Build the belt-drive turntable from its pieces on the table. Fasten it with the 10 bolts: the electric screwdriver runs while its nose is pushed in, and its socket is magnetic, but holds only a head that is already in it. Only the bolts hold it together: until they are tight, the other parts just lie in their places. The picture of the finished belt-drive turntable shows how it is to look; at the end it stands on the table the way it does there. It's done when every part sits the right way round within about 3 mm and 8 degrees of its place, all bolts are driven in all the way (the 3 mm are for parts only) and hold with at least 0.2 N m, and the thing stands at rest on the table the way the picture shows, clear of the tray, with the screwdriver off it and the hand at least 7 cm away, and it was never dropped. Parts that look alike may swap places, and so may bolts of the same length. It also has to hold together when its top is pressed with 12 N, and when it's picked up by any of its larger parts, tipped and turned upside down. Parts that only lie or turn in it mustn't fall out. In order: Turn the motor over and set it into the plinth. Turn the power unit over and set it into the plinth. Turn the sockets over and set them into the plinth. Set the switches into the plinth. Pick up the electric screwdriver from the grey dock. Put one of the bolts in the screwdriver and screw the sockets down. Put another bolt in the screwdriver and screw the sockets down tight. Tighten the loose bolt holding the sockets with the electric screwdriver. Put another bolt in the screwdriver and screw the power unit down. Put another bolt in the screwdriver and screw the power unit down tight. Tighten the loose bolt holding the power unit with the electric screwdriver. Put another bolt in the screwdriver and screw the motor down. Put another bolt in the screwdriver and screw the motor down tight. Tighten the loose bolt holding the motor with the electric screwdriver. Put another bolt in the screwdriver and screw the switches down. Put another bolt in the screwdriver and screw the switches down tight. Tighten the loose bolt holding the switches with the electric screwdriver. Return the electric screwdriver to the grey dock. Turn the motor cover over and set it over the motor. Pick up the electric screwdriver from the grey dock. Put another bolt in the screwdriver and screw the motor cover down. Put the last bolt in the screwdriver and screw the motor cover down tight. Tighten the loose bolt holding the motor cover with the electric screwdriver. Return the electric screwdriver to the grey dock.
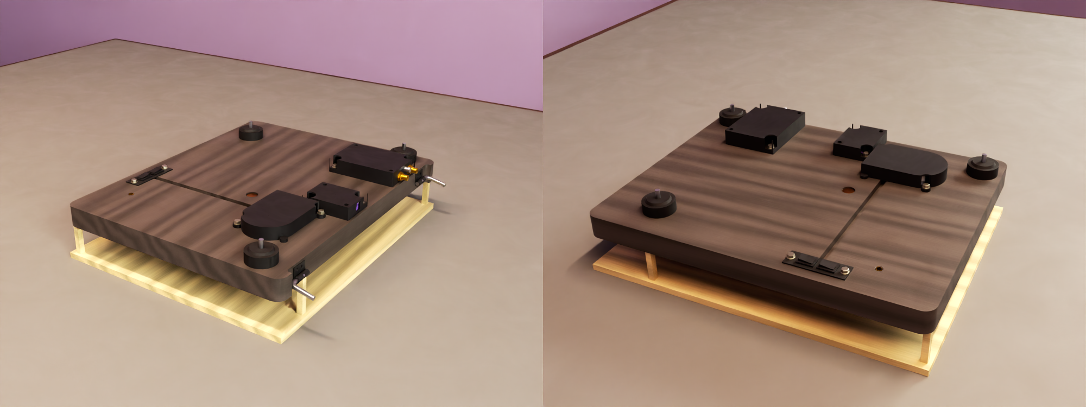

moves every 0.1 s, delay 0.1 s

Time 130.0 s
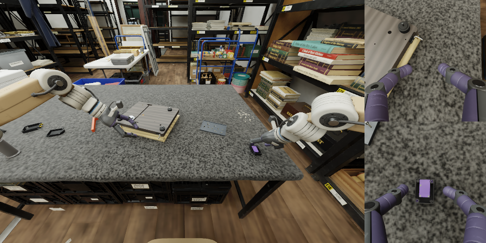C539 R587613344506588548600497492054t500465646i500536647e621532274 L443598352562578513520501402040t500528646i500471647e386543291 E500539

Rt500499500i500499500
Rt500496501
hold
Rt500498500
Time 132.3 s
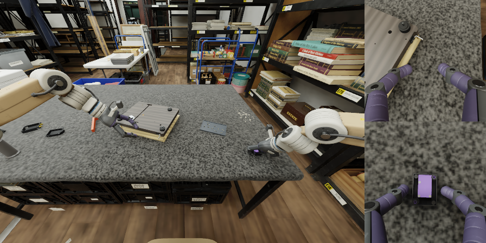C539 R587623343507586550600497491050t500466646i500533646e622537274 L444598351562578513520501402040t500528646i500471647e386543291 E500539

Rt500505500
Rt500505500i500496500
Rt500505500i500496500
Rt500505500i500496500
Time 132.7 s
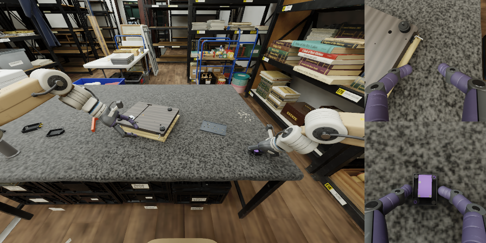C539 R587623343507586550600497491039t500472646i500528646e622537274 L444598351562578513520501402040t500528646i500471647e386543291 E500539

Rt500501500i500500501
Rt500503499i500495499
Rt500507498i500489497
Rt500508498i500488497
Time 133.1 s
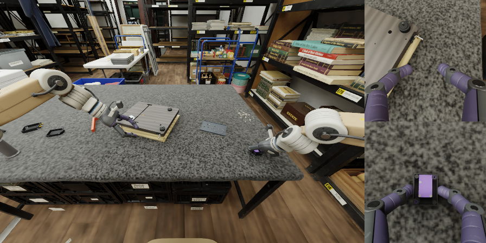C539 R587623343507586550600497491035t500474646i500526647e622537274 L444598351562578513520501402040t500528646i500471647e386543291 E500539

Rt500509498i500488497
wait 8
R500497499t500513496i500481494
R500495499t500520493i500472489
R499490500i500471488
R499483499t500520492i500471488
